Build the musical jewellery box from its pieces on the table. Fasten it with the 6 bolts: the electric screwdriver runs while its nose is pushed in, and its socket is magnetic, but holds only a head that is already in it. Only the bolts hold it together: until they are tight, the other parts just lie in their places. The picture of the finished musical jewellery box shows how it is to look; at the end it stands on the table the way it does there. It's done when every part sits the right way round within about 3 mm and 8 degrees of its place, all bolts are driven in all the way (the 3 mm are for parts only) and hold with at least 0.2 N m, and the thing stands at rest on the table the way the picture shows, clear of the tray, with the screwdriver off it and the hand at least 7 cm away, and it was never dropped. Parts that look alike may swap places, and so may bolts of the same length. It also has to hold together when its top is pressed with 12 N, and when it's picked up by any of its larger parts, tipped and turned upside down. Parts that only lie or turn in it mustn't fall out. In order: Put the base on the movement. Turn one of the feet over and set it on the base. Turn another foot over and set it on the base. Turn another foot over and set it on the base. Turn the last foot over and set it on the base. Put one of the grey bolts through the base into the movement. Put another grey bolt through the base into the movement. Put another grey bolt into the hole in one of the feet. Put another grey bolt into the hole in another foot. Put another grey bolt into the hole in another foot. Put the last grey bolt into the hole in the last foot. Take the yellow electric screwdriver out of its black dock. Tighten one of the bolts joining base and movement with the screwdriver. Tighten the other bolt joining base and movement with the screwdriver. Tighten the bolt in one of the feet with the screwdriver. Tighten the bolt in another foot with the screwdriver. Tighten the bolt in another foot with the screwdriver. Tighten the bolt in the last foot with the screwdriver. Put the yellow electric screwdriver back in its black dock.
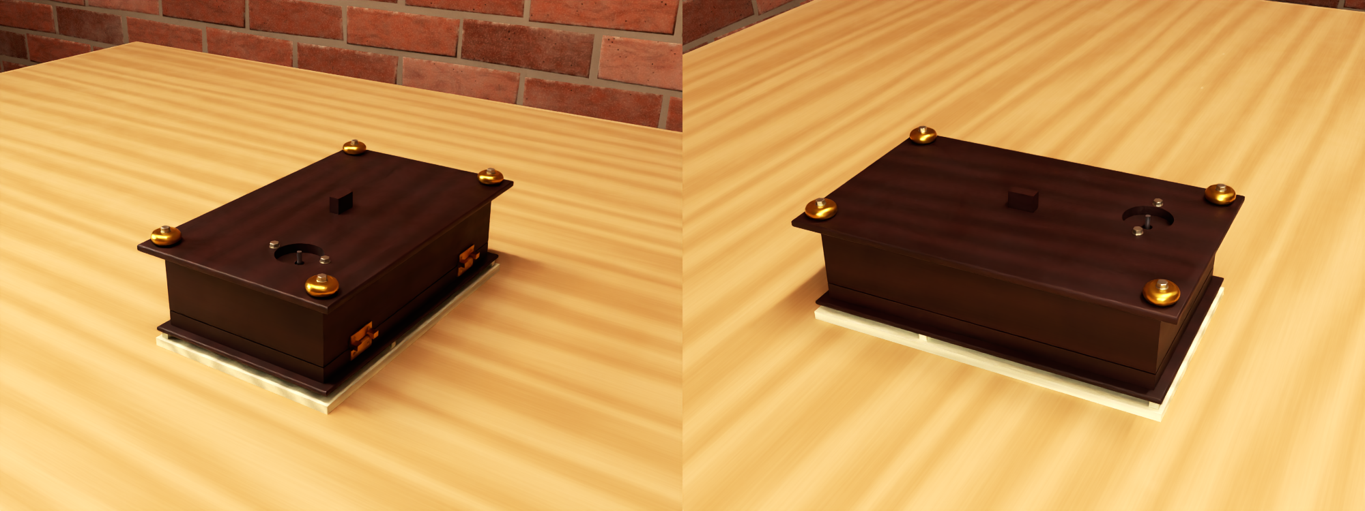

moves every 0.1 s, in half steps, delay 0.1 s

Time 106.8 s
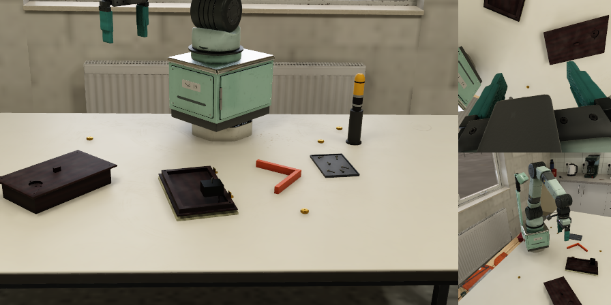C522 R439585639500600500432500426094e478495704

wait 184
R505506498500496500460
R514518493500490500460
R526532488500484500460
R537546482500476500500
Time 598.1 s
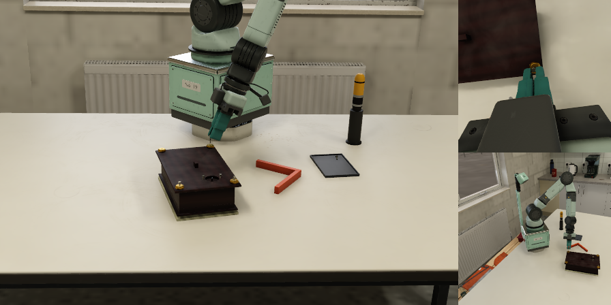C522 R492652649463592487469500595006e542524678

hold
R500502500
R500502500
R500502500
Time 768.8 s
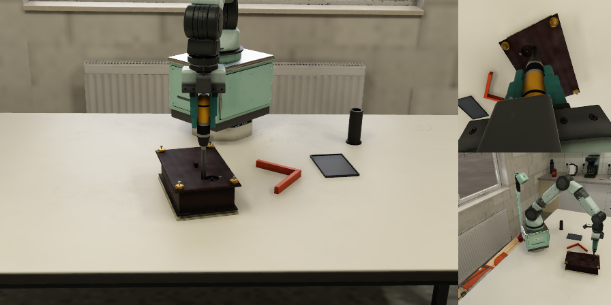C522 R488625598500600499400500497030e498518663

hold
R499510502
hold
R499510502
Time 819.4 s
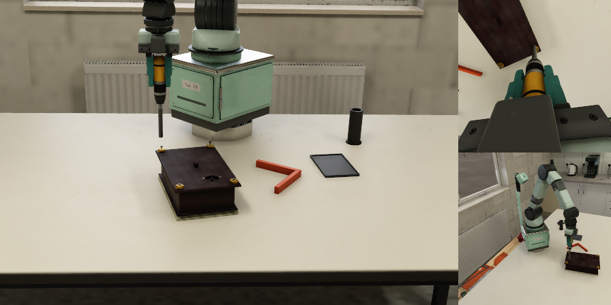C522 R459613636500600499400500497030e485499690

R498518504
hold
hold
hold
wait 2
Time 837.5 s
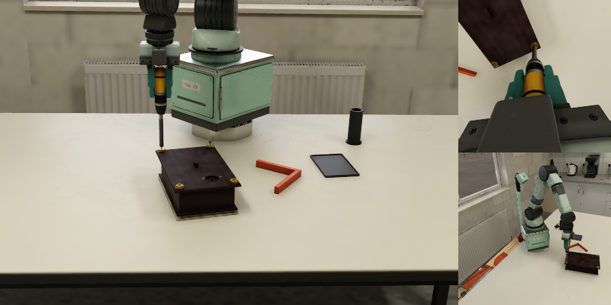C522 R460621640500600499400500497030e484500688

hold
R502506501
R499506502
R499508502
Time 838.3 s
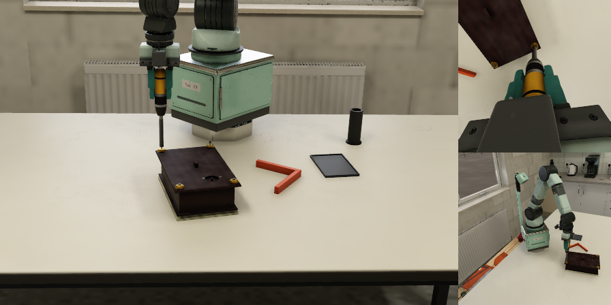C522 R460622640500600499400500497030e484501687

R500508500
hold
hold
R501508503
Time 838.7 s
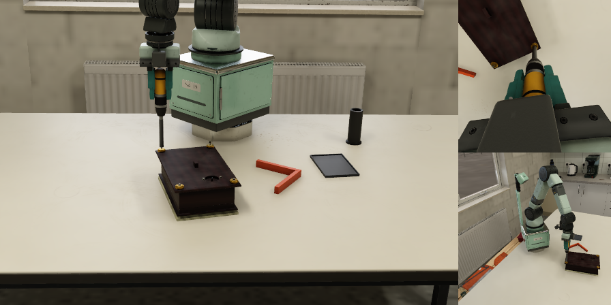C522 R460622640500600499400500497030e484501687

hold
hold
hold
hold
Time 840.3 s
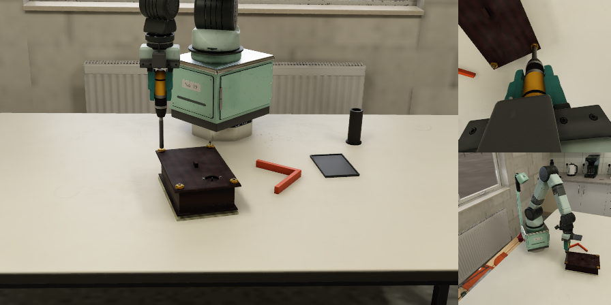C522 R460623640500600499400500497030e484501687

R501508503
hold
R500508500
hold
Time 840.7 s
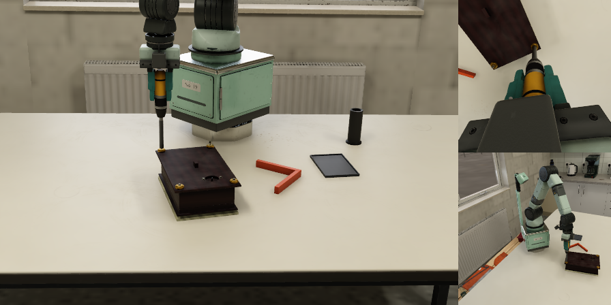C522 R460623640500600499400500497030e484501687

R502510501
hold
hold
hold
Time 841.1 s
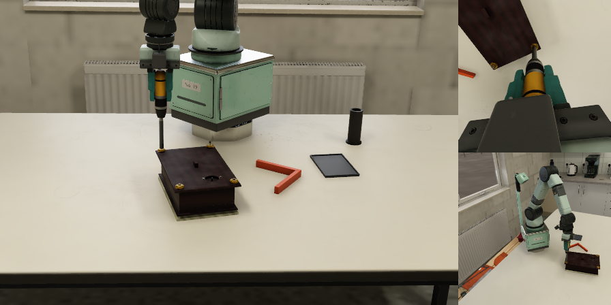C522 R460623640500600499400500497030e484501686

hold
hold
hold
hold
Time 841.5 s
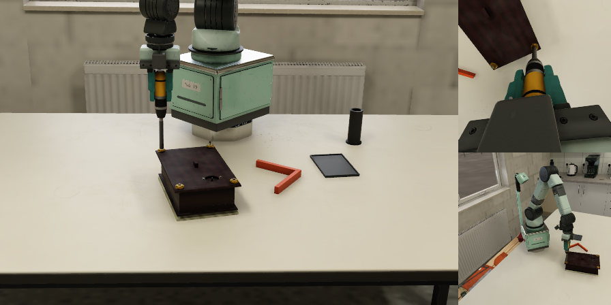C522 R460623640500600499400500497030e484501686

hold
R499510502
hold
hold
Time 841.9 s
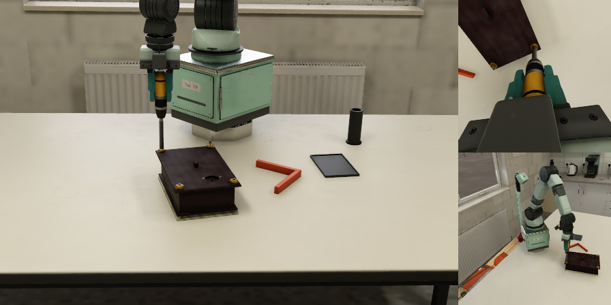C522 R460623640500600499400500496030e484501686

R502508501
hold
hold
hold
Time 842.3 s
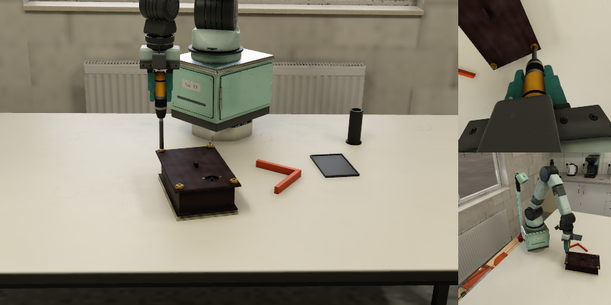C522 R460623640500600499400500497030e484501686

hold
hold
hold
R501504503
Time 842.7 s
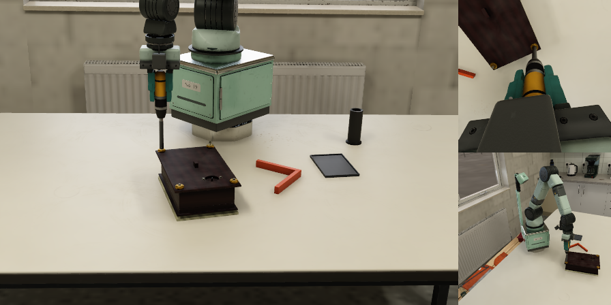C522 R460623640500600499400500497030e484501686

R501490503
R505474504
R522462506
R543454507
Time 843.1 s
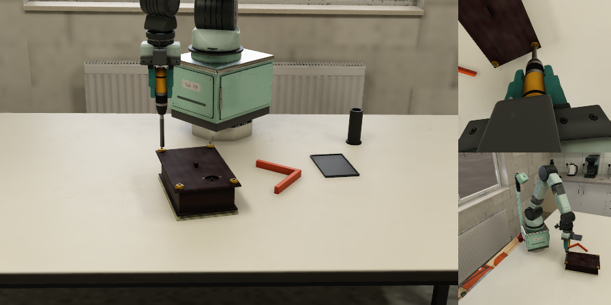C522 R460620641500600499400500497030e484500688

R568464510
R583476515
R590482516
R586486514
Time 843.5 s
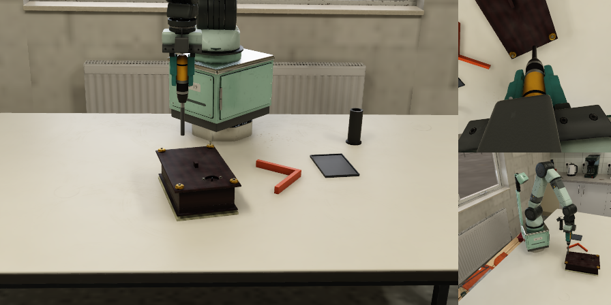C522 R475613643500600499400499497030e490496697

R576492512501500498500
R560500509
R535514506
R512522503
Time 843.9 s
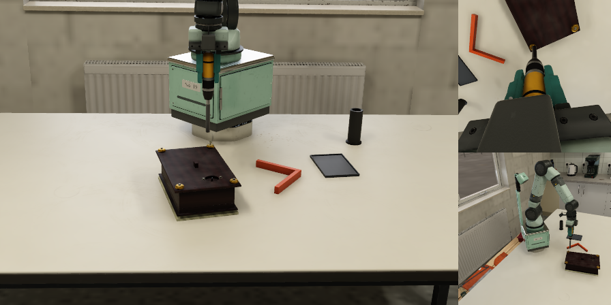C522 R489612645500600499400500497030e494494702

R502514501
hold
hold
hold
hold
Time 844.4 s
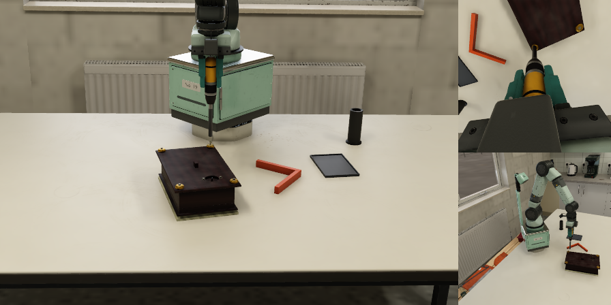C522 R490615646500600499400500497030e495495699

hold
R500500500
hold
hold
R500498500
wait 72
R501502503
R500512509
R500520513
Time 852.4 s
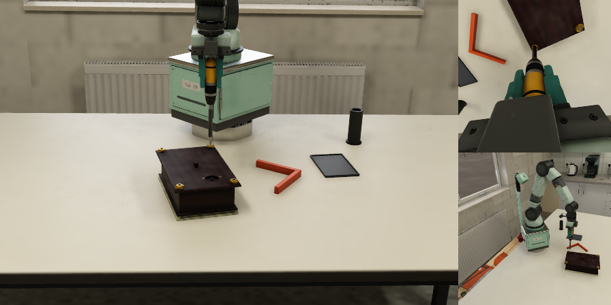C522 R490616646500600499400500497030e495495699

R500520513
R500514509
R500510504
R499506502
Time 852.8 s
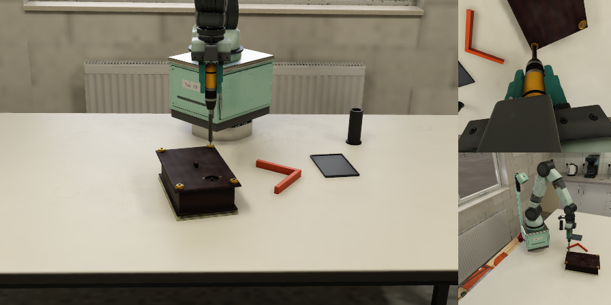C522 R490620648500600499400500497030e495496698

R500504500
R500506500
R501510503
R501510503
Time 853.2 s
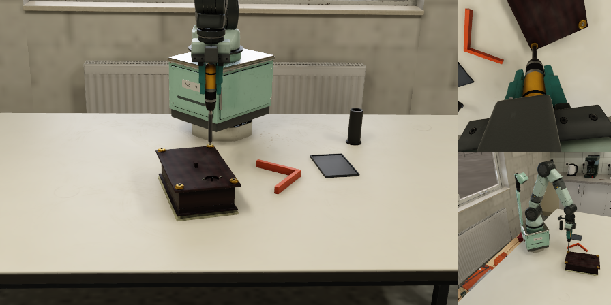C522 R490621648500600500400500497030e495496697

hold
R500506500
R500504500
R500502500
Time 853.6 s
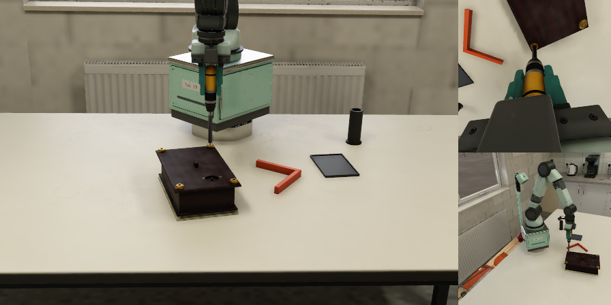C522 R490621648500600499400500497030e495496696

R500500500
R500500500
hold
hold
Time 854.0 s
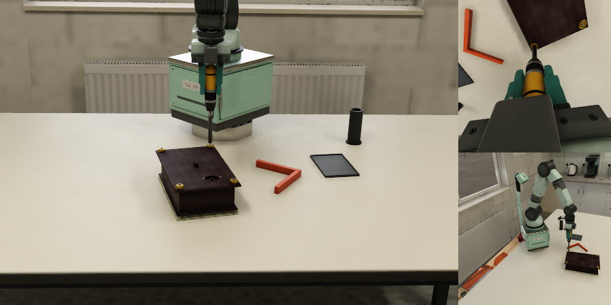C522 R490621648500600499400500497030e495496697

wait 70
R500504500
R500506500
R500506500
R500506500
R499506502
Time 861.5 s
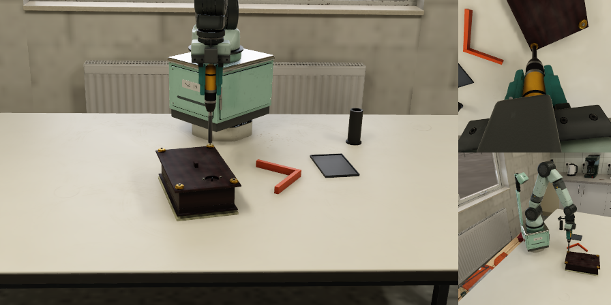C522 R490621648500600499400500497030e495496696

R499506502
R500508500
hold
hold
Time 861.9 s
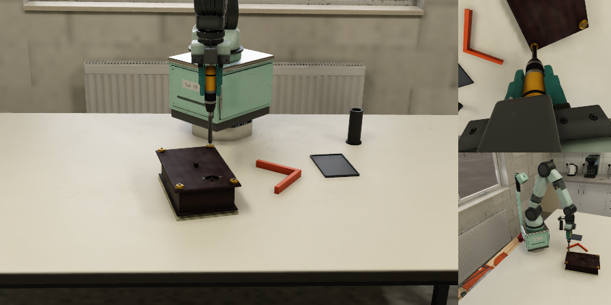C522 R490622648500600499400500497030e495496696

R499506502
hold
R500508500
hold
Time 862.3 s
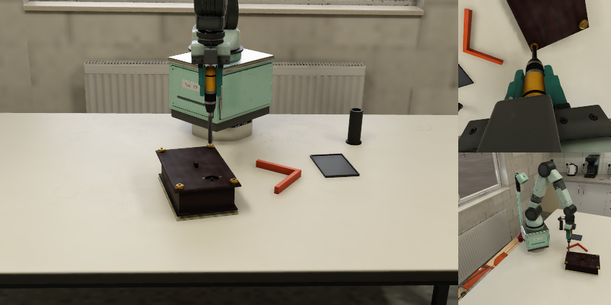C522 R490622648500600499400500497030e495496696

hold
R499506502
R499508502
hold
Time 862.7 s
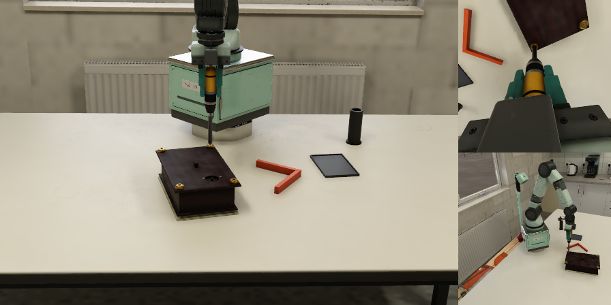C522 R490622648500600499400500497030e495497695

hold
hold
hold
hold
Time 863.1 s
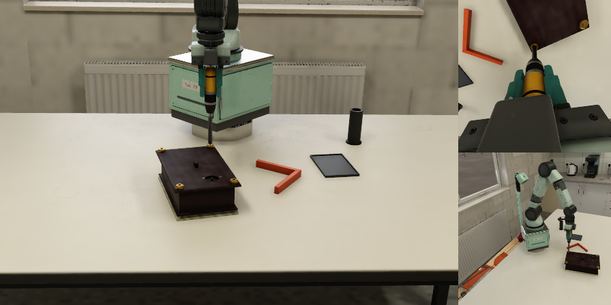C522 R490622648500600499400500497030e495497695

hold
hold
hold
hold
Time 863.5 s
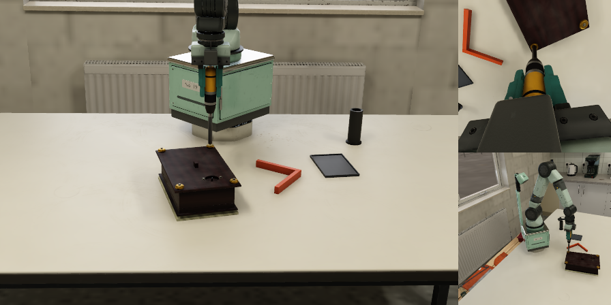C522 R490622648500600499400500497030e495497695

R500508500
hold
hold
hold
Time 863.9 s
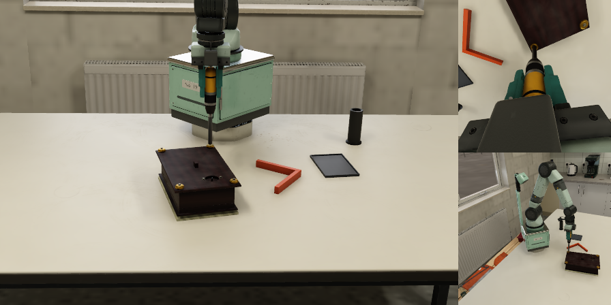C522 R490623648500600499400500497030e495497695

R499508502
hold
hold
hold
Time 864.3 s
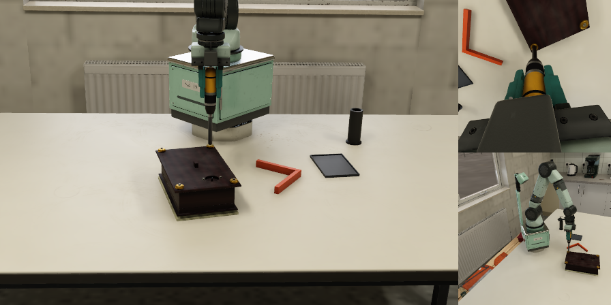C522 R490623648500600499400500497030e495497695

R500508500
hold
hold
hold
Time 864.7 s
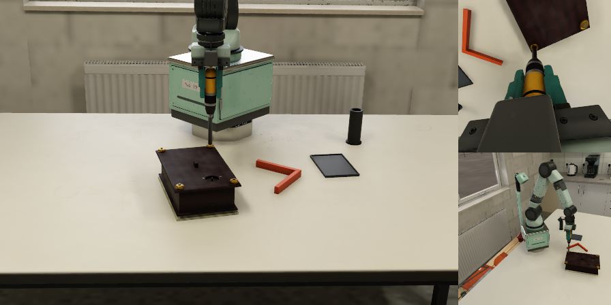C522 R490623648500600499400500497030e496497695

R499508502
hold
hold
hold
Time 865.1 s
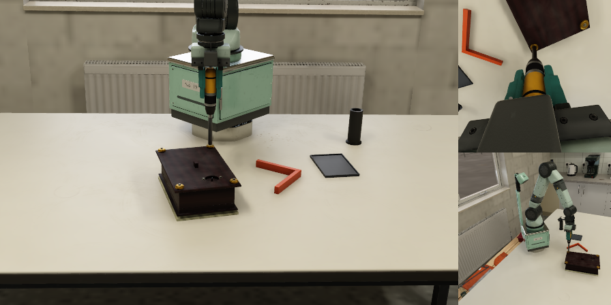C522 R490623648500600499400500497030e495497695

hold
R500508500
hold
hold
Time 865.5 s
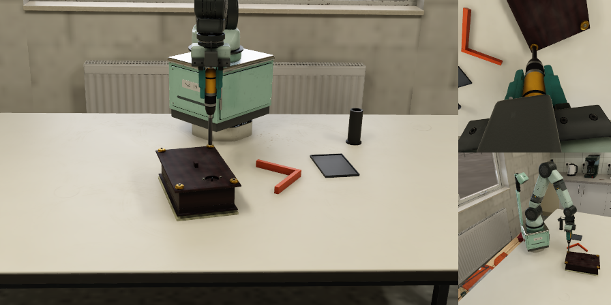C522 R490623648500600499400500496030e495497694

hold
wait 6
Re511504492
hold
hold
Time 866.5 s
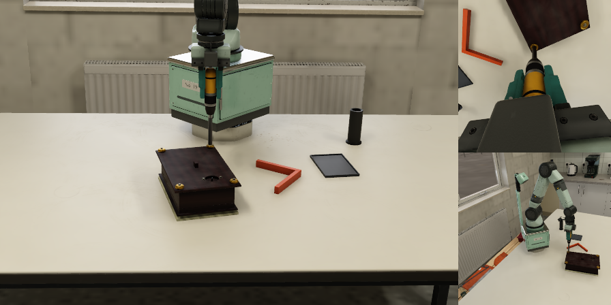C522 R490623648500600499400500497030e496497694

R499500502
R499482502
R511466505
R542460509
